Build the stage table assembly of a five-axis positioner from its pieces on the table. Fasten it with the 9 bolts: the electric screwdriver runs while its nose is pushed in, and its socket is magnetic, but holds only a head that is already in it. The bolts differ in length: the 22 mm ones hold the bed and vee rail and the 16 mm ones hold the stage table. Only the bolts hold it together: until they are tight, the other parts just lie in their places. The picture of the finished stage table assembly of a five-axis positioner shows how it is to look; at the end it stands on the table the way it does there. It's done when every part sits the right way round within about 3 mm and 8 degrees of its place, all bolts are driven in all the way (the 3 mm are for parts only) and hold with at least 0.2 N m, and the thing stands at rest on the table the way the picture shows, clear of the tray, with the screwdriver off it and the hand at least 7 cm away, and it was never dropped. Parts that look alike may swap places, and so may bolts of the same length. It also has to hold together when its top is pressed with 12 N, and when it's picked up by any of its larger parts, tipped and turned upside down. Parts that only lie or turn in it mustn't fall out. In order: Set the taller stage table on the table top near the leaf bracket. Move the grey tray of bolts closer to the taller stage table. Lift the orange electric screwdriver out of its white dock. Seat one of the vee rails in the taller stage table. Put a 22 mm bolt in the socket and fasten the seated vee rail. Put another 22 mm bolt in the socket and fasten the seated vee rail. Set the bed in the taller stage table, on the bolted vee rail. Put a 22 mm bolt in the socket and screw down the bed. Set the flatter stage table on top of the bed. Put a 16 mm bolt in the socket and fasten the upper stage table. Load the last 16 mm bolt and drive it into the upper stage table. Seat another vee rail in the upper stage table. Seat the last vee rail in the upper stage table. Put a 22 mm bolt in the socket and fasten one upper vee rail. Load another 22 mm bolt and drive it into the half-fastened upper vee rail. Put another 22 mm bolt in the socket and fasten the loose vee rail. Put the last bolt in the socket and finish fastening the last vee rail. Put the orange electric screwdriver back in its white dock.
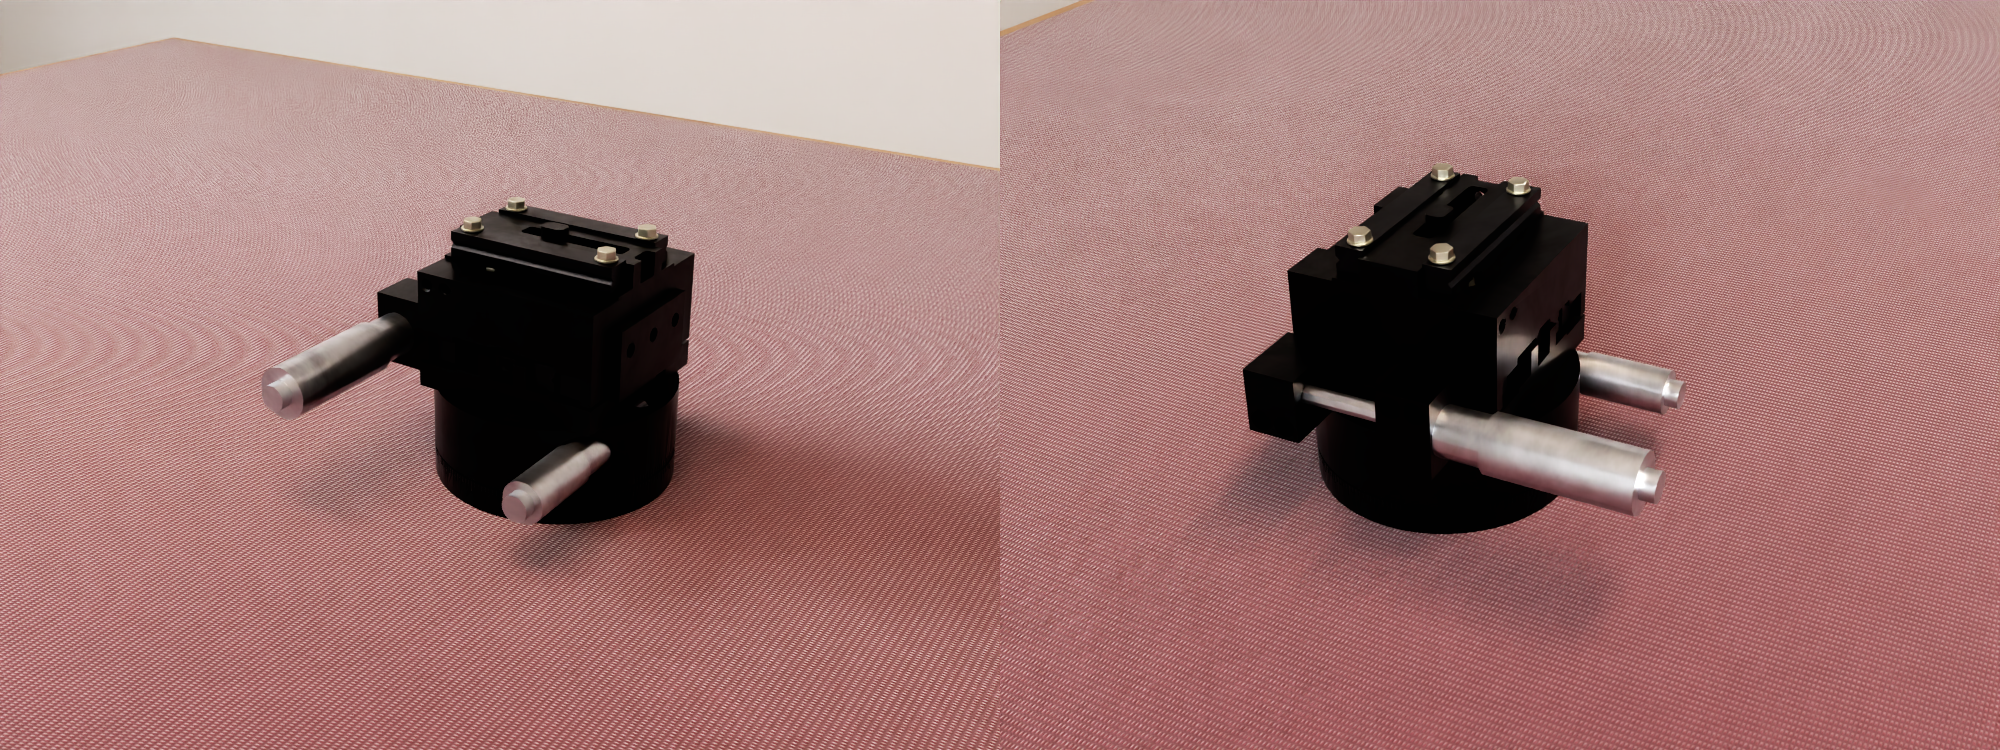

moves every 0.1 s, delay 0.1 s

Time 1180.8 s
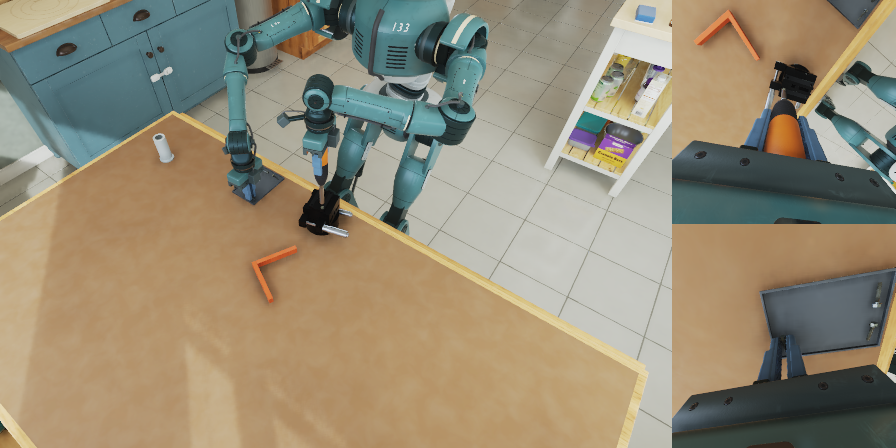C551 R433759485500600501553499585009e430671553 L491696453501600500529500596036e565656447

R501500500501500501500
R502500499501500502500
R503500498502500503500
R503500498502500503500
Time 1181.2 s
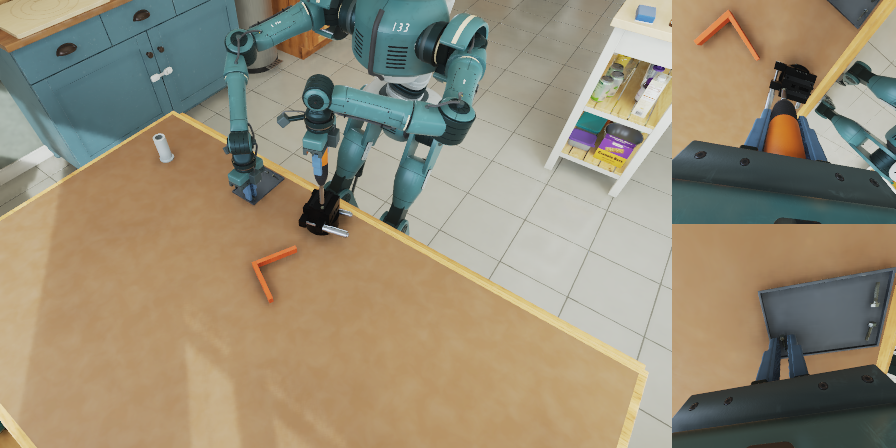C551 R434759485499600502553499585012e431671552 L491696453501600500529500596036e565656447

R502500498502500503500
R501500499
R501499500501500501500
R501500501500500501497
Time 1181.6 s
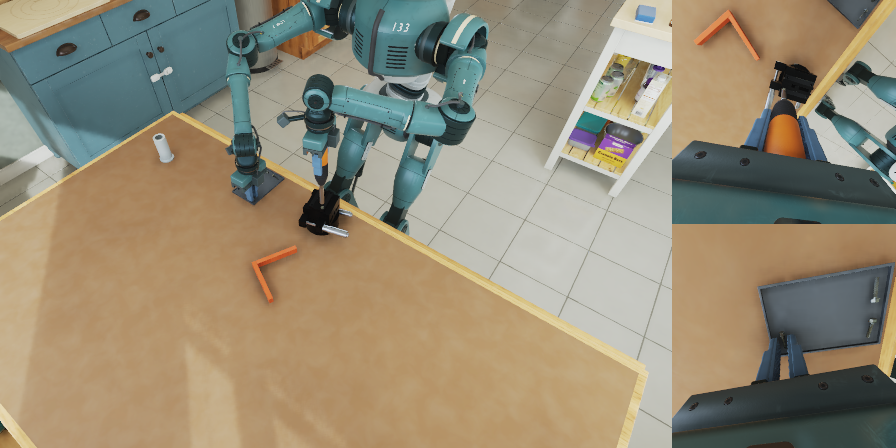C551 R435759484495600504553499585012e432671550 L491696453501600500529500596036e565656447

R501500500
hold
R500501500
R500503501
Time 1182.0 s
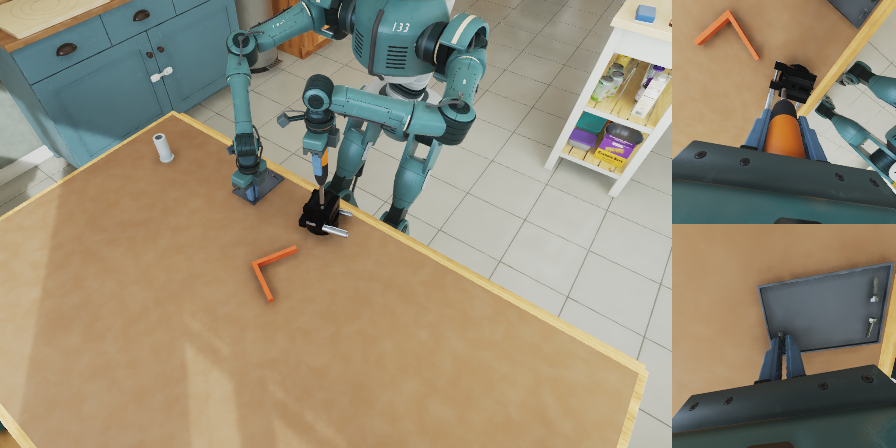C551 R435759484494600504553500585007e432671550 L491696453501600500529500596036e565656447

R499503501
R499502500
R500501500
hold
R500501500500500500493
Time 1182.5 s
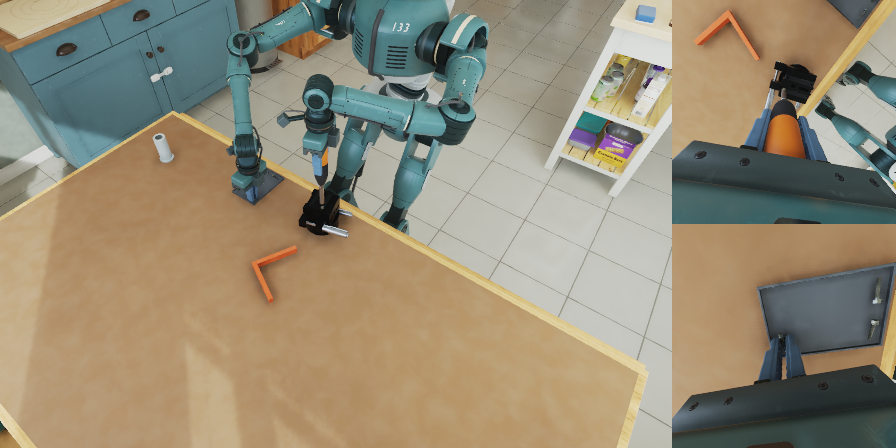C551 R435760485494600504553500585007e432671550 L491696453501600500529500596036e565656447

hold
hold
hold
hold
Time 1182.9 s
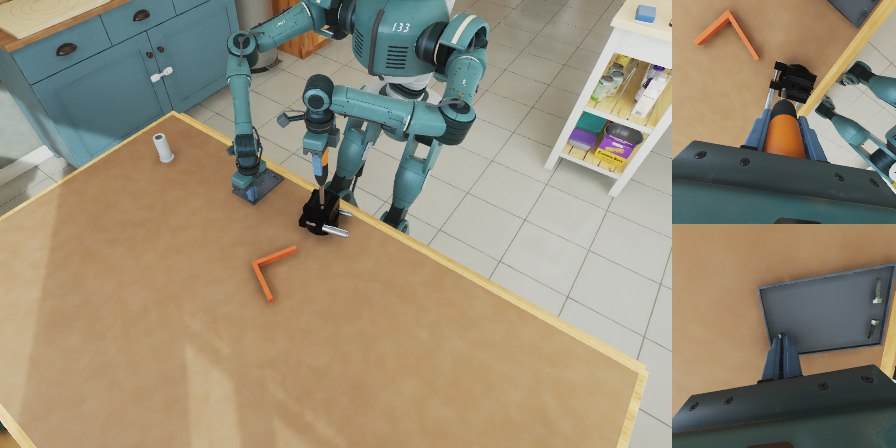C551 R435760484494600504553500585003e432671550 L491696453501600500529500596036e565656447

hold
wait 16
R500496501 L495496506
R501488501 L488493514
R502480501497494498500 L479489524
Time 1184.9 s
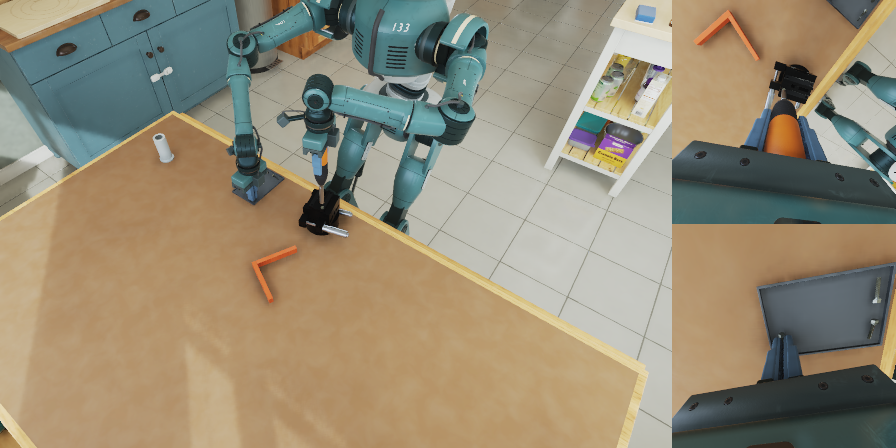C551 R435760485494600504553499585003e432671550 L491696454501600500529499596036e564656448

R504478501493485496500 L472487531
R506481501489477494500 L468485536e466483517
R508486501487471492500 L466484539e465478521
R509490501485468492500 L468485536
